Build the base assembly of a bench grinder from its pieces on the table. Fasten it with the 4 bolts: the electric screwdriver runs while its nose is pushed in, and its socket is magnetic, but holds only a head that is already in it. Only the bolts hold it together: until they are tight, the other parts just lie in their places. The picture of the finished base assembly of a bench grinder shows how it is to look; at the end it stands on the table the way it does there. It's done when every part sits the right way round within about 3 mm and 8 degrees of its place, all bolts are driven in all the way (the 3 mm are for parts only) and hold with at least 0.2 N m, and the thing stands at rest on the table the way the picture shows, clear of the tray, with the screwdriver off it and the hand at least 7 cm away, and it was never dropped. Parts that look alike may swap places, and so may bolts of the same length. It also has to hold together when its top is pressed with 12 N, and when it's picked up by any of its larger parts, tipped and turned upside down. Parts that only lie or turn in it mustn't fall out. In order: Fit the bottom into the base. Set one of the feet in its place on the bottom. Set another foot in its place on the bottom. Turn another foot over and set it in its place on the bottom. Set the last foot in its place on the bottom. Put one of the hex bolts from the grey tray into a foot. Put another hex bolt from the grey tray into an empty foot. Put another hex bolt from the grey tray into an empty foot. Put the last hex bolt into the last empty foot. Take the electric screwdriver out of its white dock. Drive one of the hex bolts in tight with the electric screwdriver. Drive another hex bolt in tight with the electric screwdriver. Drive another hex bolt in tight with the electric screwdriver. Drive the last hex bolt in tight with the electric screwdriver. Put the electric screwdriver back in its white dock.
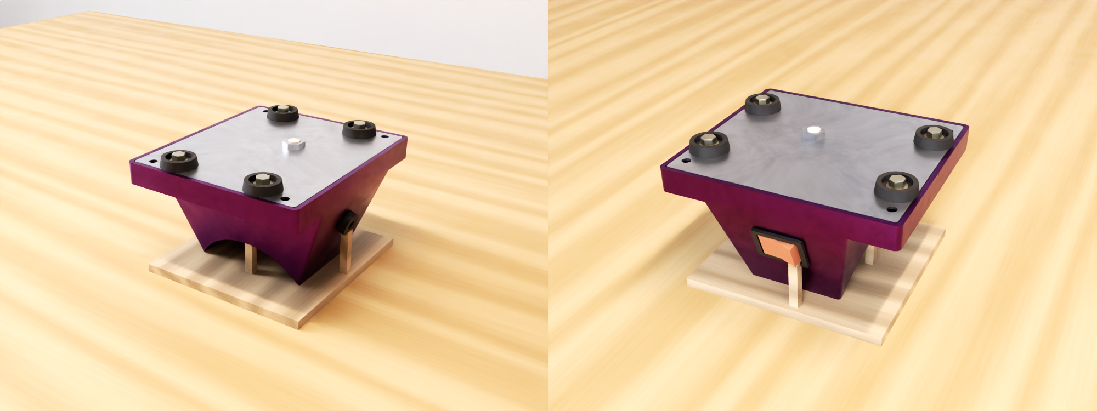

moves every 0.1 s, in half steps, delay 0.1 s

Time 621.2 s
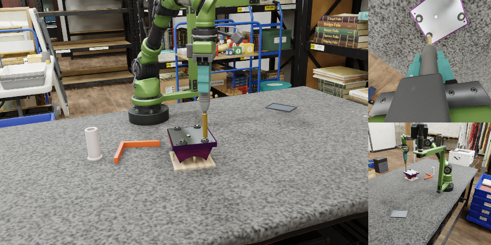C519 R510557478497600499519501598031e485502551

R501510502
hold
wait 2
Re507502501
hold
R501512502
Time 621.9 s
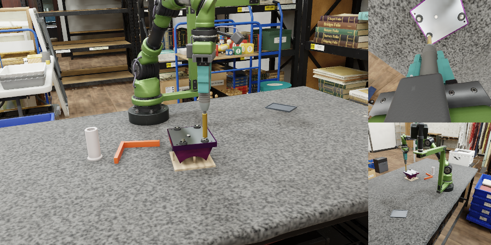C519 R510557478497600499519501598031e485502552

hold
R501512502
hold
hold
hold
hold
hold
R501514502
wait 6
R501510502
R498496501
R496482502
R486482502
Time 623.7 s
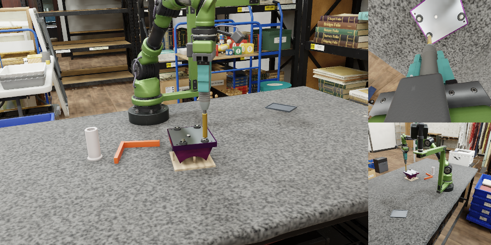C519 R510556478497600500519501598031e486502552

R478482500
R483488501
hold
hold
hold
hold
